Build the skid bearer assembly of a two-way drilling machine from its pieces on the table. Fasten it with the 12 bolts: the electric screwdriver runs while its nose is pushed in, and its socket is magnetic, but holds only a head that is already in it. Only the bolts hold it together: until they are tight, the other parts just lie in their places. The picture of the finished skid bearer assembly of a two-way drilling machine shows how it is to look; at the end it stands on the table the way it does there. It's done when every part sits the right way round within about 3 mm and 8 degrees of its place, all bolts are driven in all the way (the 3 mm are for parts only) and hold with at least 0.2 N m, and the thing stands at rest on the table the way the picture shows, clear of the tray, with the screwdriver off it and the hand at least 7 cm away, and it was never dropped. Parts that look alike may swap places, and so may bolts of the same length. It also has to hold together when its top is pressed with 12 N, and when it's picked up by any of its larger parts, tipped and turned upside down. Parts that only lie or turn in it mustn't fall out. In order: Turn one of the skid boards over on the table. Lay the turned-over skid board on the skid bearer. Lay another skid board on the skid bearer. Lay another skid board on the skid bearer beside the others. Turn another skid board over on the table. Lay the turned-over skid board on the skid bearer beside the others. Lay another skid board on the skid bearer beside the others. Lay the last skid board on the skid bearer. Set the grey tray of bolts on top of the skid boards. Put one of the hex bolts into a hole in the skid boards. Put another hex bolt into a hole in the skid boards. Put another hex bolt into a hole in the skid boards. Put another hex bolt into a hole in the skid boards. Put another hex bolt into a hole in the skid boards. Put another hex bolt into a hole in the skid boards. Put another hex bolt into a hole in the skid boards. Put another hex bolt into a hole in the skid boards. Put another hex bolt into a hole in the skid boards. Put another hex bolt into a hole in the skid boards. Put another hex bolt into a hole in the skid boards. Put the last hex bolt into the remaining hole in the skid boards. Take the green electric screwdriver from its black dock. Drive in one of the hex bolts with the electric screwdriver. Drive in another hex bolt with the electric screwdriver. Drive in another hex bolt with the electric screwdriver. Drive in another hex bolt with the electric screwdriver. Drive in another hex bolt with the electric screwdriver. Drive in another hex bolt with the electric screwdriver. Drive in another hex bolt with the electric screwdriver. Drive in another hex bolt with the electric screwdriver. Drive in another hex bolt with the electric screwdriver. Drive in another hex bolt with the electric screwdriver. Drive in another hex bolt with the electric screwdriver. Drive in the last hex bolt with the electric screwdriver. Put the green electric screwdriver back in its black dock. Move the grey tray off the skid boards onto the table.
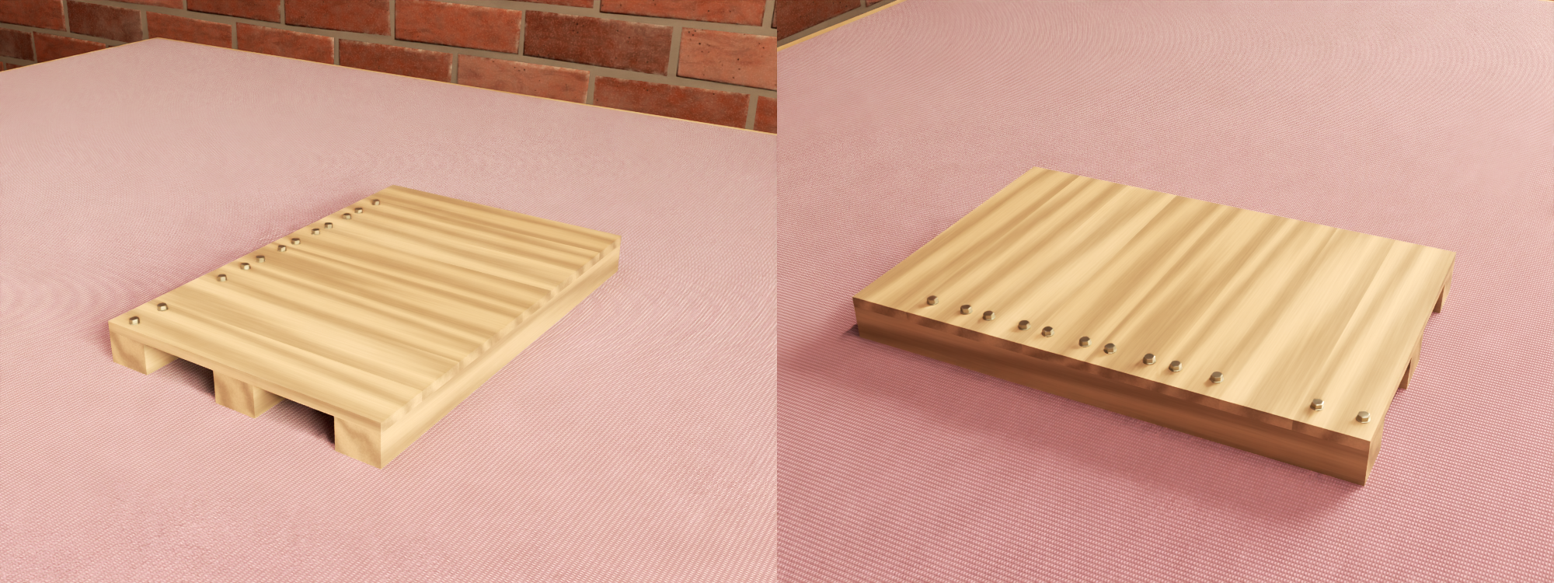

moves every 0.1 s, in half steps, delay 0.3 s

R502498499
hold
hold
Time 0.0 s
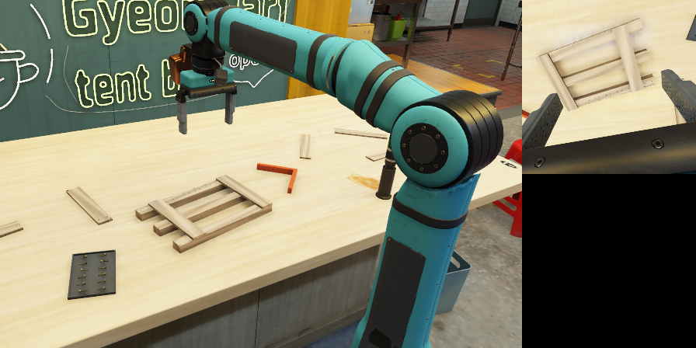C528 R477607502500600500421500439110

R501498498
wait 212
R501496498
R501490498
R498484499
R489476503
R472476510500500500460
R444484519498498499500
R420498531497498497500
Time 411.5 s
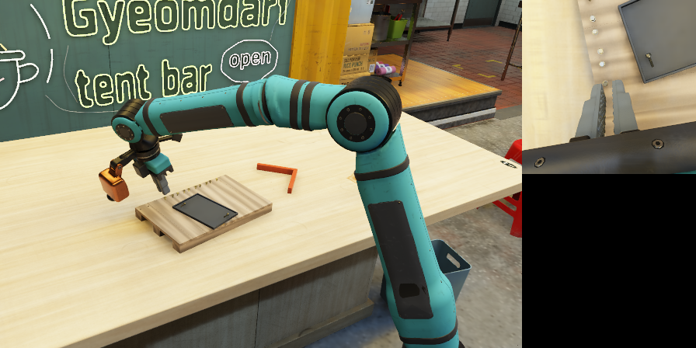C528 R448665527518597518572500430010

R529486486434484554500
R529490486434484554500
R531492486433484551500
R531496486435484552500
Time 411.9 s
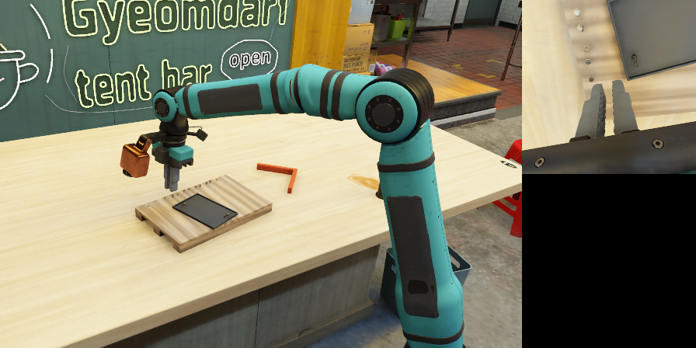C528 R452663525488598485577500437010

R529500488443484552500
R524504488454486551500
R520508489470488545500
R513512491481492536500
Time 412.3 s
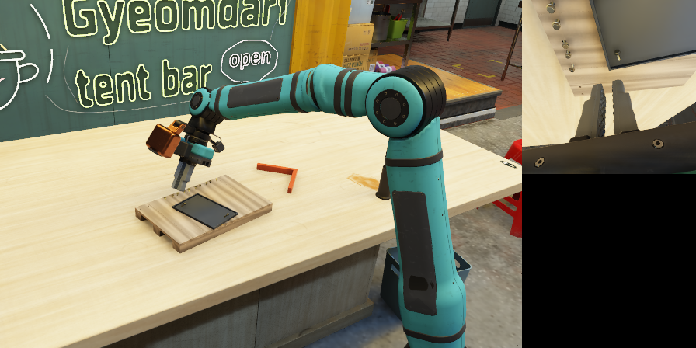C528 R457662523465579450583501444010

R506512493491494522500
R503510497
hold
hold
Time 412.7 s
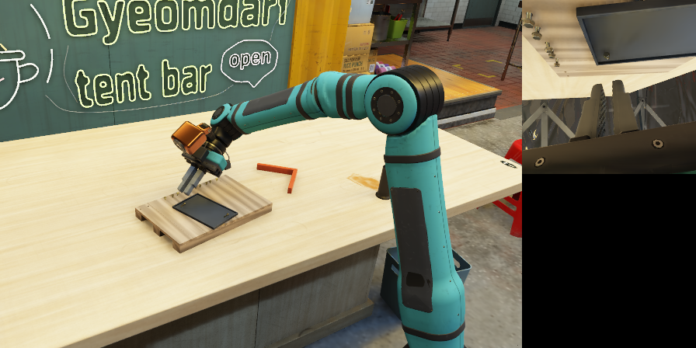C528 R460664521452559435585513449010

hold
hold
hold
hold
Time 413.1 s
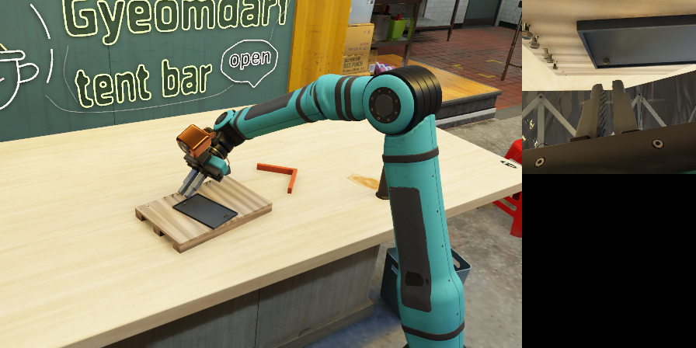C528 R460665521451557434585514449010

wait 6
R502498499
R502502499
R502506499
R501514498
R501518498
R499522498
R498520499
R500516500
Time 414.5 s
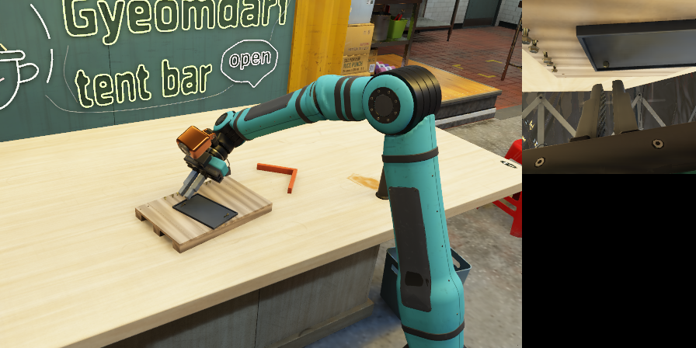C528 R460666521451557434585514449010

R500512500
R502506499
R502502499
hold
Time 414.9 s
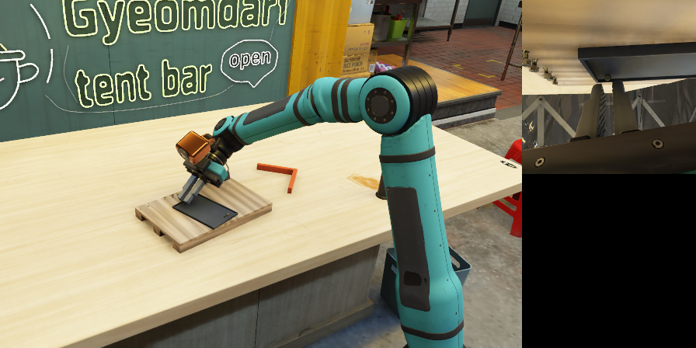C528 R460670521451557434585514450010

hold
hold
hold
hold
